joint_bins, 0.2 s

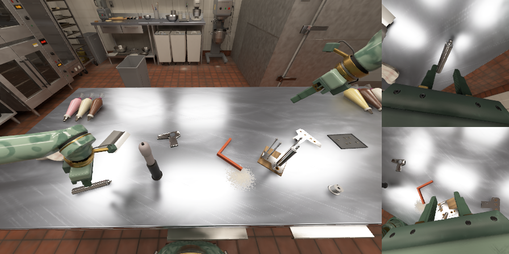R joints 115 68 -97 86 -98 87 -45, 567 -396 308, 34 32 -88, 60 -80 -6, 42. L joints 101 70 -117 125 -143 106 -41, 356 380 97, -10 31 -94, -92 -39 -3, 40. Torso joints 294. Base. Head 0 46. Camera 164 0 570, 69 0 -72, 0 -100 0

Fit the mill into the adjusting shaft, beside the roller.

128 128 128 128 128 128 128 97 127 130 123 126 126 124 110 93 128 128 128 128 128 128
